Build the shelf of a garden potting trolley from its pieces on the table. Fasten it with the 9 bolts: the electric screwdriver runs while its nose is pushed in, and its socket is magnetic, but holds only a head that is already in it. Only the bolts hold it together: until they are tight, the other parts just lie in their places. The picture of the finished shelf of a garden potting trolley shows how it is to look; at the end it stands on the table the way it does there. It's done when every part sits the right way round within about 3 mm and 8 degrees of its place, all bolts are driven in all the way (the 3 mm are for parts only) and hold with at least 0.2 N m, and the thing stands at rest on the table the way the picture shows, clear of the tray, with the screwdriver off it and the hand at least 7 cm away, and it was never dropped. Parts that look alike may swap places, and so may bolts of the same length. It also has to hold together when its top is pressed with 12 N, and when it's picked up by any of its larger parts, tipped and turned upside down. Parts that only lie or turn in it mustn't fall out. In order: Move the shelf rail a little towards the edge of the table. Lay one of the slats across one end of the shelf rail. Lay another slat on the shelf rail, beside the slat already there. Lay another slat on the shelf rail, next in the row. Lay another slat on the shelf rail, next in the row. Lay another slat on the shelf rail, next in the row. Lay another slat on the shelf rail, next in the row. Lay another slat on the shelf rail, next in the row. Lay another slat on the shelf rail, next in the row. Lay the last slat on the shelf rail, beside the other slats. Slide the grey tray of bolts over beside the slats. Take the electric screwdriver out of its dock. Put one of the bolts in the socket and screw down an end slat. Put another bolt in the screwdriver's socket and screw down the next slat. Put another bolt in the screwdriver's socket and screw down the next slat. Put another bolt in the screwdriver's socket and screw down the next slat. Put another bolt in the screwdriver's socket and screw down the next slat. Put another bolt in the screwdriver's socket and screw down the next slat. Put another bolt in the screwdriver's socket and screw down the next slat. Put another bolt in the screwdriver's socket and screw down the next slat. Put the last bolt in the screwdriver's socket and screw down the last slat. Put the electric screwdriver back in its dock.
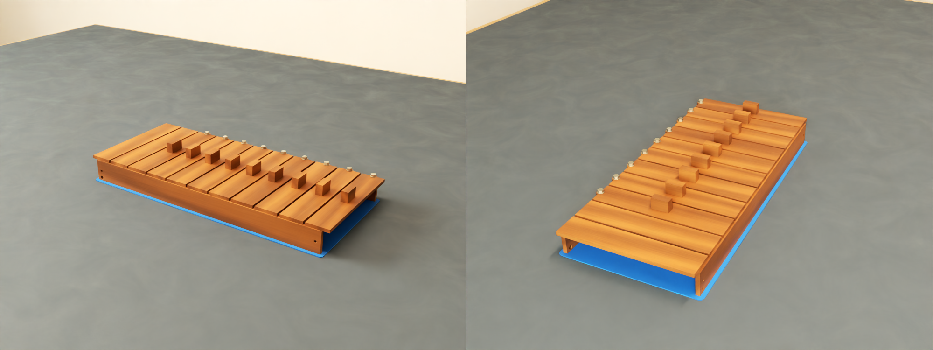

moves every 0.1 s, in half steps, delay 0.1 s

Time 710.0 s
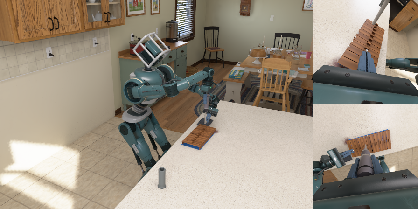C523 R584678677501600499445500417033e522639639 L591727698458551424409482538002e580697806

R497496507 L478486437451508498500
L478490445467504499500
L480492455
L484496465496500499500
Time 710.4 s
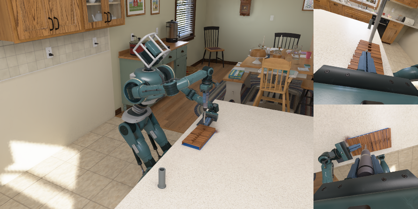C523 R583677679500600500445500417033e521638640 L588724685453521414412499548002e574709796

L489496476
L493498485
hold
hold
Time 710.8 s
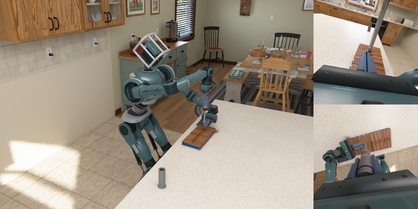C523 R583677679500600500445500417033e521638640 L585724679453519414412500548002e574710792

hold
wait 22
R502498498
R505502497
R507504496
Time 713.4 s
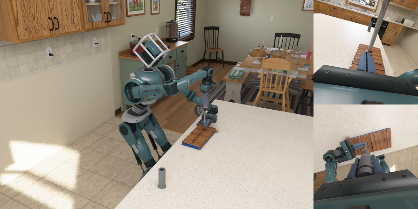C523 R584677679500600500445500417033e521638640 L585724679453519414412500548002e574710792

R507506496
R503504497
R502504498
R500502500
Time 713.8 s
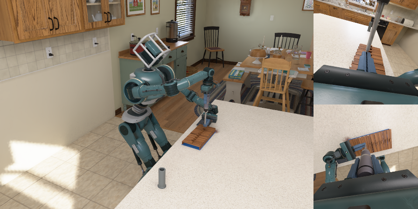C523 R585679678500600500445500417033e522639640 L585724679453519414412500548002e574710792

R500500502
hold
R498498500
hold
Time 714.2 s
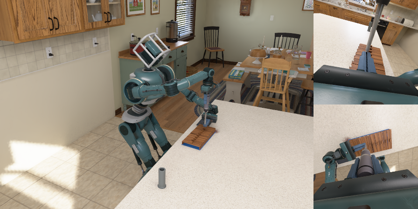C523 R585679678500600499445500417033e522639640 L585724679453519414412500548002e574710792

R497498497
R500500498
R502500500
hold
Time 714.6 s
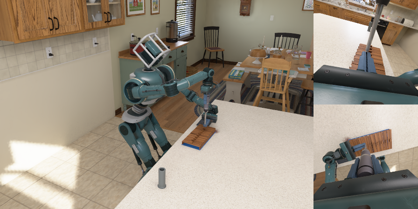C523 R585679678501600500445500417033e522639640 L585724679453520414412500548002e574710792

R500498502
R498496502500522500500
R498496502500562500500
R500498502500594500500
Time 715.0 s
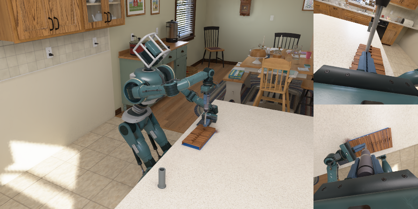C523 R585680678500600499436500423033e522639640 L585724679453519414412500548002e574710792

R500498500500606500500
R500498500500606500500
R500498500500606500500
R500498500500588500500
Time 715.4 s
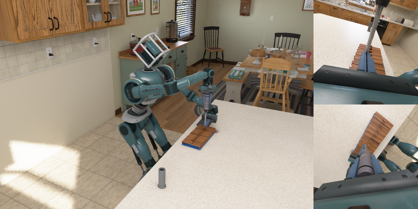C523 R585680679500600499401500488033e522637640 L585724679453519414412500548002e574710792

R500500500500554500500
R500498500500524500500
hold
R500498500500502500500
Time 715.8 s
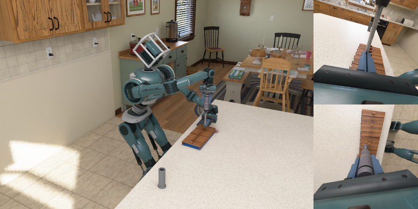C523 R585680679500600499403500523033e521636641 L585724679453519414412500548002e574710792

hold
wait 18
L500500500500500500514
L500500500500500500510
hold
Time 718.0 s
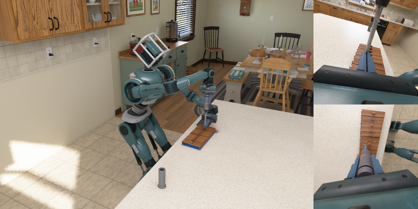C523 R585680679500600499403500523033e521636641 L585724679453520414412500548003e574710792

hold
hold
R498498498 L501500504
R497496495 L504500507
R493496487500498500500 L507498515504498501500
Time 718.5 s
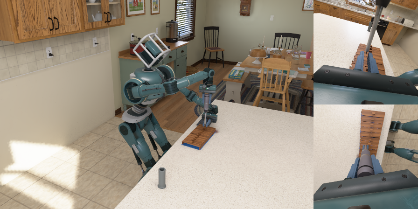C523 R585680678500600499403500523033e521636641 L585724679453520414412500548012e574710792

R490496482500494500500 L508498521511496502504
R492502479500480500500 L501502514523490503500
R496510480500466500500 L492506502536482505500
R500514482500458500500 L483510489544474507500
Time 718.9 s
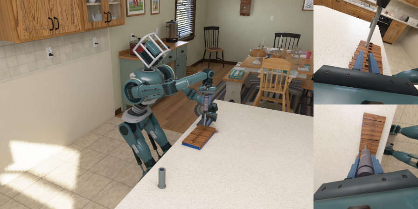C523 R584680675500600499401500513033e519636638 L586724682457529414410493543016e576708796

R501514484500458500500 L479512486548468506500
R501512485500458500500 L479510486546464506500
R501512485500460500500 L481508488542460505500
R503512487500460500500 L481508488540458504500
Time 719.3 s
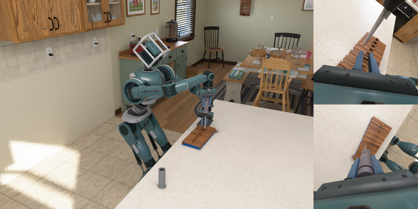C523 R584684671500600499402500482033e519639636 L582726679475555420404479516016e583696797

R503514485500458500500 L481508488537454502500
R503514485500456500500 L483508487535450501500
R503514483500456500500 L483506487533446499500
R501514485500458500500 L485504487528444496500
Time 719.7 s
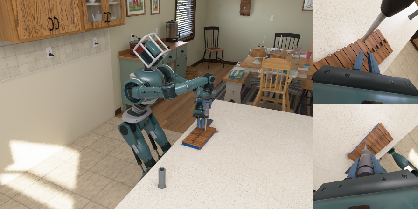C523 R584687668500600499412499453033e518642634 L577728676498574433405478478016e587690789

R501514484500458500500 L483504487523444493504
R501514485500456500500 L483504489518444490500
R503514485500456500500 L481502490516444488500
R501518487500462500500 L483504489512446487500
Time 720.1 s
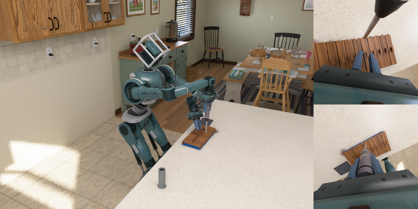C523 R585690665500600499430499428033e518644633 L574729674526583451421489440020e586693773

R500522490500470500500 L485506489507450486500
R499520494500482500500 L494518489505462487500e479494439
R500512498 L504528489502476491500e491482459
R500506500 L510528492501488496503e500480480
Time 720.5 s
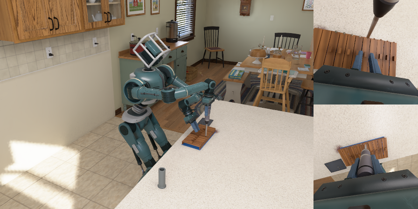C523 R585695663500600499445499417033e517647632 L572731671547582467443499418020e581694757

L509522496e504486491
L505510497500500500495
L502504500
hold
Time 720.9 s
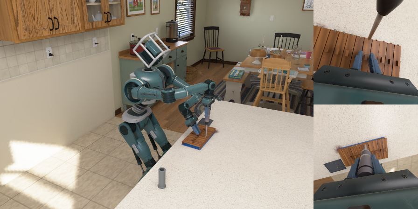C523 R585695662500600499445499417033e517647631 L573735670549581469446500416018e581691754

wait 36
R502498500
R506500499 L498500498
R507502496 L498502498
R507504496 L500504498
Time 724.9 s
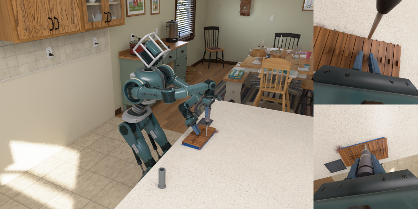C523 R586695662500600499445499417033e518647632 L573735670549581468446500416018e581691754

R505502497 L500508500
L500510500
R500500500 L500510500
R500502500 L500508500
